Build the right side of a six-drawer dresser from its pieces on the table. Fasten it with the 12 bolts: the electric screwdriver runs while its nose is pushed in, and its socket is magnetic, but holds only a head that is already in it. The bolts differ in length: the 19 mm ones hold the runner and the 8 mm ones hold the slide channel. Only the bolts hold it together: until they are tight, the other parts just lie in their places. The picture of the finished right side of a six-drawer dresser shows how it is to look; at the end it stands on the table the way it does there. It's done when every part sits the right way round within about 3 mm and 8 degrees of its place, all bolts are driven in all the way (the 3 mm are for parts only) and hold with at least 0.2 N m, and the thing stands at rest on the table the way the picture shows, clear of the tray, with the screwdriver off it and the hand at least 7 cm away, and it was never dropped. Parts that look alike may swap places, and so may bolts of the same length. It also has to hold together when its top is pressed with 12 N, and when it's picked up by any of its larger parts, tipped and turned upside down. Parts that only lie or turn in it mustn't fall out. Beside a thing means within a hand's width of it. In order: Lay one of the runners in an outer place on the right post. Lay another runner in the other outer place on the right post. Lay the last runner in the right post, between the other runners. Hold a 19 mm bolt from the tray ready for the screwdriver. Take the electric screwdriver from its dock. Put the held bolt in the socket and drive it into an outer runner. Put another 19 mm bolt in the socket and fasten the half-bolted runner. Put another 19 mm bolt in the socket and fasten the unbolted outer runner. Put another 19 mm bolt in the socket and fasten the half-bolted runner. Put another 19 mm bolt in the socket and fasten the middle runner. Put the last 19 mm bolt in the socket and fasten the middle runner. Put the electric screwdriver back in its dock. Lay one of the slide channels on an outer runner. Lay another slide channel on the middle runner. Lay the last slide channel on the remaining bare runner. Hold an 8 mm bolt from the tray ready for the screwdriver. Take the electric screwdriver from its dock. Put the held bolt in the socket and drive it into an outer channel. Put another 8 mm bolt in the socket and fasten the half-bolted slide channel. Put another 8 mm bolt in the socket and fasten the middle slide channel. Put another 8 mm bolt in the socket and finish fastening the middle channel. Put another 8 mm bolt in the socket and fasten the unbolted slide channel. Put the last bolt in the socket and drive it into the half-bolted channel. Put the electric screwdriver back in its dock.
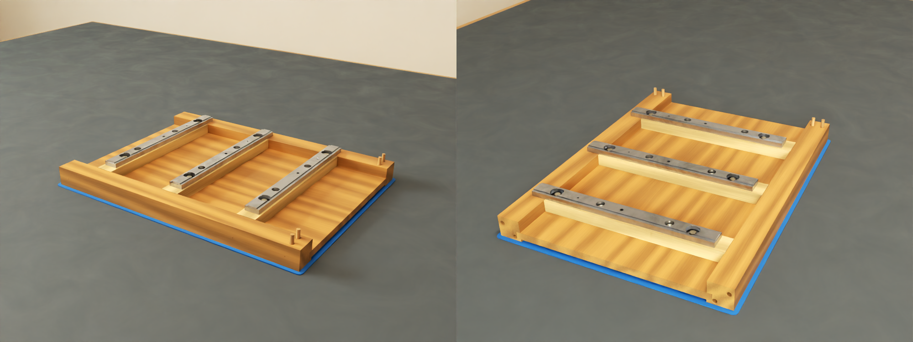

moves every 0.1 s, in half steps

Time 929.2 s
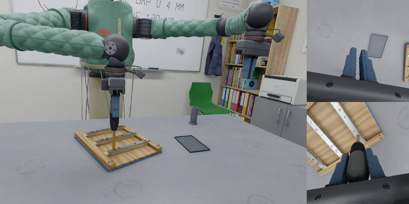C513 R474550403500600501533501406031e351484438 L592513426499600500403499474008e607446553

hold
hold
hold
hold
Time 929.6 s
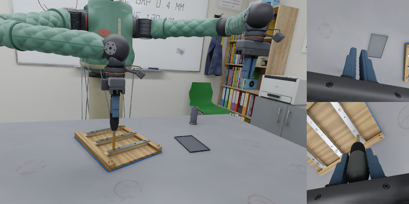C513 R474550403500600501533501406031e351484438 L592513426499600500403499474008e607446553

R496508502
hold
hold
hold
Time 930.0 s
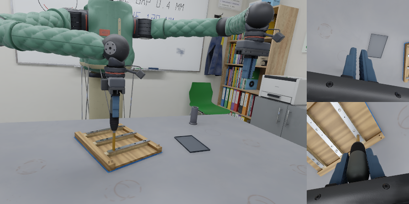C513 R474550403501600501533501406031e351484438 L592513426499600500403499474008e607446553

hold
hold
hold
hold
